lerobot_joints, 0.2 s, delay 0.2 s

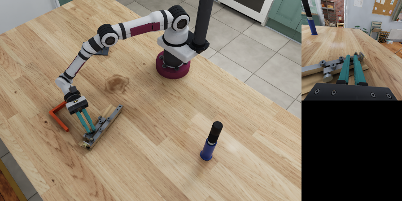R joints 22 84 51 39 105 10, 526 39 50, 18 95 -26, 98 -18 1, 11. Camera 710 585 940, -41 -43 -80, -72 69 0
{"j1.pos": 21.8, "j2.pos": 83.9, "j3.pos": 51.4, "j4.pos": 38.8, "j5.pos": 105.3, "j6.pos": 10.1, "grip.pos": 14}

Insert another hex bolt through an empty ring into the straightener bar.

{"j1.pos": 21.8, "j2.pos": 84.1, "j3.pos": 51.2, "j4.pos": 38.8, "j5.pos": 105.2, "j6.pos": 10.1, "grip.pos": 32}
